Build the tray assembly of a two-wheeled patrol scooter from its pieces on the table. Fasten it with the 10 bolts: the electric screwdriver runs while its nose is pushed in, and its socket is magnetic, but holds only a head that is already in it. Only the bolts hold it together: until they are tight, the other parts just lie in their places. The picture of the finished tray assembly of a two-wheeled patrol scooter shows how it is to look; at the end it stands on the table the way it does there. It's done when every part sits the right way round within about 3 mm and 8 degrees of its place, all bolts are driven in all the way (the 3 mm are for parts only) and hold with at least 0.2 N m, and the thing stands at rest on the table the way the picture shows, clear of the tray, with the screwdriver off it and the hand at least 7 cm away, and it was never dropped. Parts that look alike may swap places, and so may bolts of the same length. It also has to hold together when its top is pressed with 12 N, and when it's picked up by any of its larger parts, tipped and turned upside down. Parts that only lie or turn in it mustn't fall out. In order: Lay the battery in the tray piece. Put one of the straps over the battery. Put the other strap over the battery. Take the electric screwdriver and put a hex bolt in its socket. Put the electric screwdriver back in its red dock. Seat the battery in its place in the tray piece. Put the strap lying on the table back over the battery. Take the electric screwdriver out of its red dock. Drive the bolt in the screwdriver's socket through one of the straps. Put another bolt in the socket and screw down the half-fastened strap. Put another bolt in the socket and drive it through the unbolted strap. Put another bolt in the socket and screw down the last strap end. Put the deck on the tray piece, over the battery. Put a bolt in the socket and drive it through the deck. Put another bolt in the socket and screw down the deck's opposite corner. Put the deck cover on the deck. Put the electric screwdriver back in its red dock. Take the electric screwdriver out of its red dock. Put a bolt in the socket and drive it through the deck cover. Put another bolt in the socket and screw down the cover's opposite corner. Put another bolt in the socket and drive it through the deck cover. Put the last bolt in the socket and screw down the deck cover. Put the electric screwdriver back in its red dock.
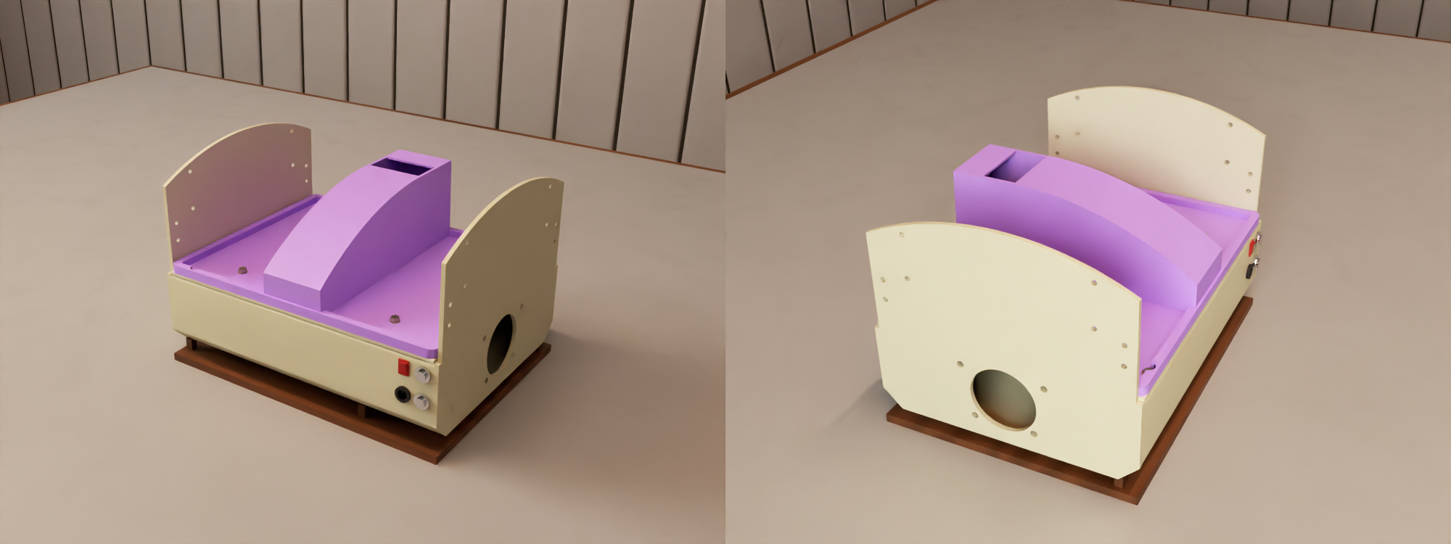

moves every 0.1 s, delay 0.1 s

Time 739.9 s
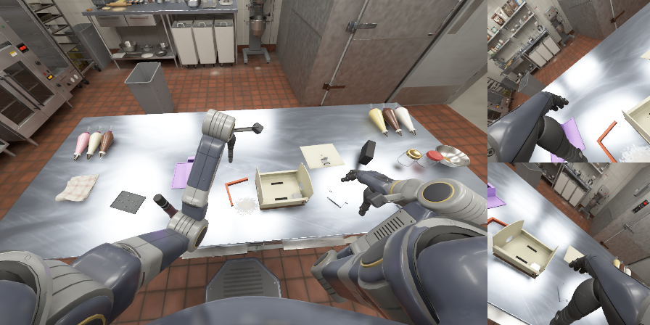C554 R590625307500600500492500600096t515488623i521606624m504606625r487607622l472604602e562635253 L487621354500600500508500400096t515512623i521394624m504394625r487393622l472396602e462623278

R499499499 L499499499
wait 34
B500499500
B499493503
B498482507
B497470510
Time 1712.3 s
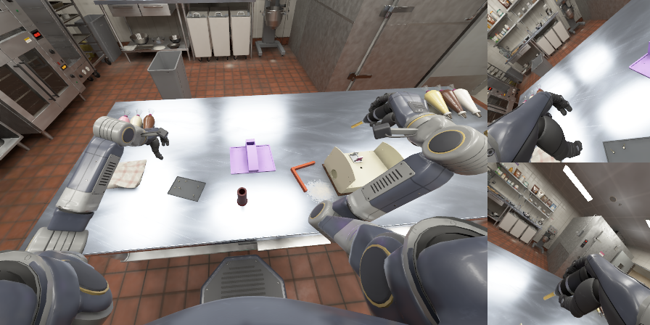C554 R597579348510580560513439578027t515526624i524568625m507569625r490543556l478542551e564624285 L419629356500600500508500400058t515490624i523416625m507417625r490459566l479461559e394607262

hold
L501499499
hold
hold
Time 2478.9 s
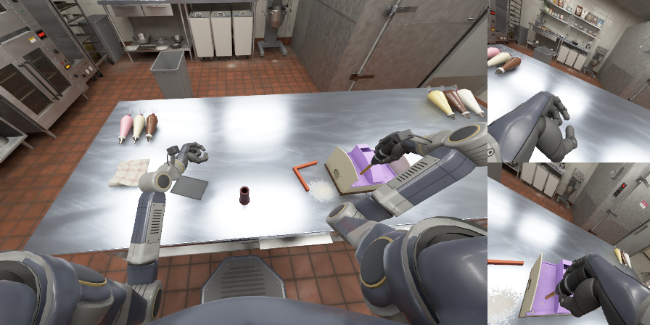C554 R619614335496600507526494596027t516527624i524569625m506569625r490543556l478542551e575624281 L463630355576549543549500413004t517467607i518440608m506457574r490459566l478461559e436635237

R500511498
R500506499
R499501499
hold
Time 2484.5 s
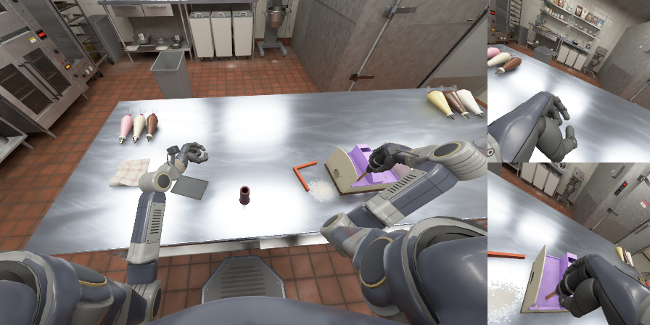C554 R621623335497600507526494596027t515527624i524569625m505569625r490543556l478542551e572627277 L463630355576549543549500413004t517467607i518440608m506457574r490459566l478461559e436635238

hold
hold
hold
Rm501486495
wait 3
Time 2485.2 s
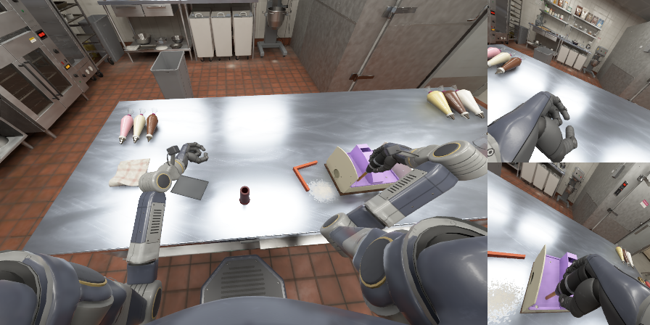C554 R621623335497600507526493596027t515527624i524569625m506569625r490543556l478542551e572627277 L463630355576549543549500413004t517467607i518440608m506457574r490459566l478461559e436635238

hold
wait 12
R499505498
R499502498
R499495499
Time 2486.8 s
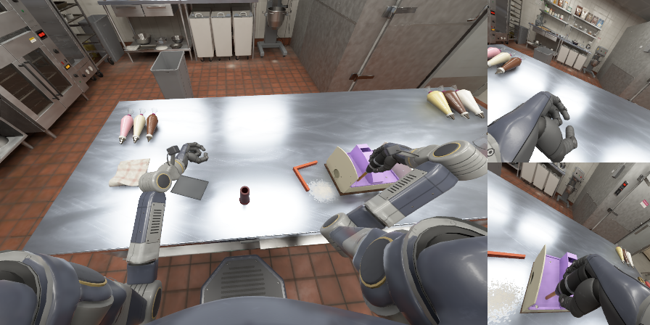C554 R621623335497600507526494596027t515527624i524569625m506569625r490543556l478542551e572627277 L463630355576549543549500413004t517467607i518440608m506457574r490459566l478461559e436635237

R499488499
R499480506
R498470516
R499468525500502500500
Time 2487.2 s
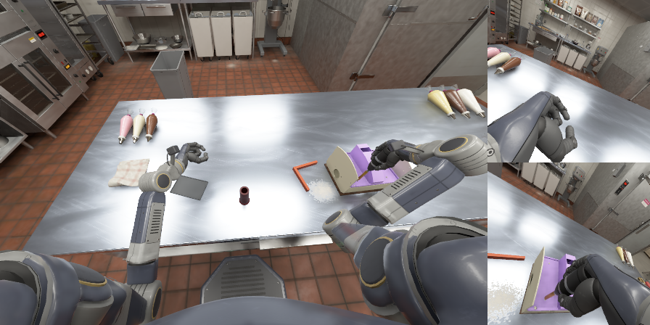C554 R620617337496600507526495596027t517527624i524569625m506569625r490543556l478542551e575623282 L463630355576550543549500413004t517467607i518440608m506456574r490459566l478461559e436635237

R501468531500503500500
R511469525500507500500
R525471514501513500500
R536479498501518499500
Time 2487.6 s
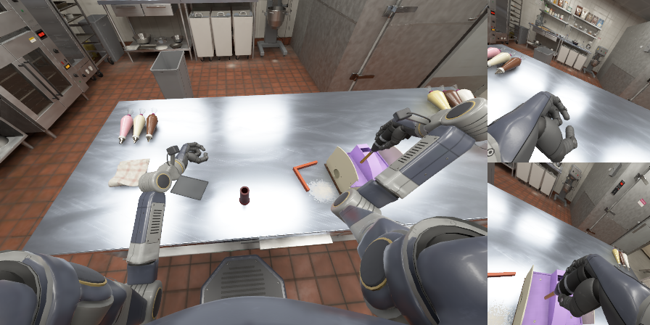C554 R624604349496600506534495594027t517527624i524569625m506568625r490543556l478542551e582612293 L463630355576549543549500413004t517467607i518440608m506457574r490459566l478461559e436635237

R542490485500519499500t503531488
R544499478500520499500
R543505477500520499500
R533516482500516499500t502531488
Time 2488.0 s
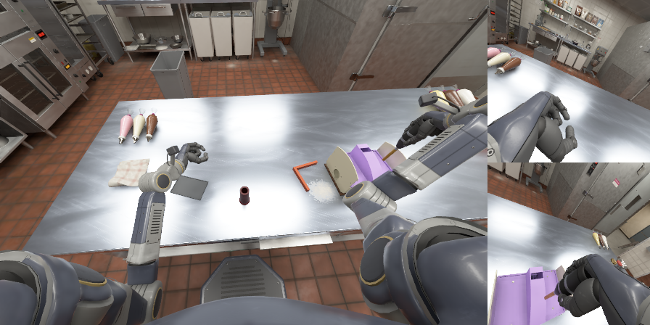C554 R643601343499600507561495579027t517527624i524569625m506568625r490543556l478542551e587609292 L463630355576549543549500413004t517467607i518440608m506457574r490459566l478461559e436635237

R520529488500510499500
R509532494500505499500
R502527497
R499520498
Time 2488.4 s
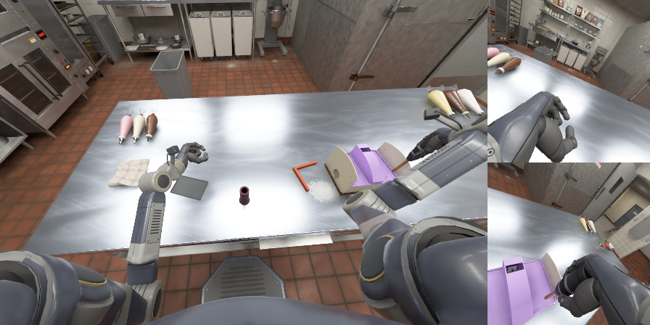C554 R652614339500600507571495571027t516527624i524569625m506569625r490543556l478542551e584615287 L463630355576549543549500413004t517467607i518440608m506456574r490459566l478461559e436635237

R499514498
R499508498
hold
hold
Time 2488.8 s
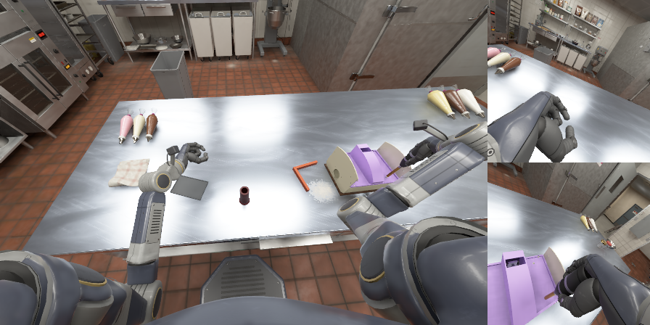C554 R652620339501600507571495571027t516527624i524569625m506569625r490543556l478542551e583618285 L463630355576550543549500413004t517467607i518440608m506457574r490459566l478461559e436635237

hold
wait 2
Rt502531488
hold
hold
